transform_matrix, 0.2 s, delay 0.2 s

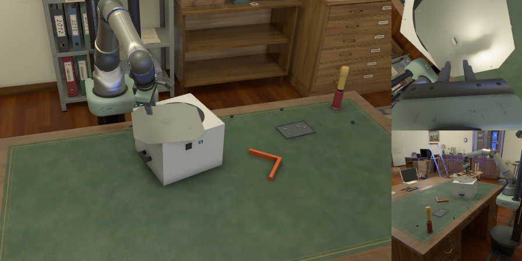R 569 95 261, -29 17 -94, 83 -45 -34, 30. Base. Camera 1854 -133 1065, -78 24 -57, 28 96 2
matrix: 0.476 0.829 -0.292 0.569 0.879 -0.445 0.170 0.095 0.011 -0.338 -0.941 0.261; gripper: 0.030
base: 0.000 0.000 0.000

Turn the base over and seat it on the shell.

matrix: 0.162 0.985 -0.055 0.571 0.987 -0.162 0.016 0.148 0.007 -0.057 -0.998 0.252
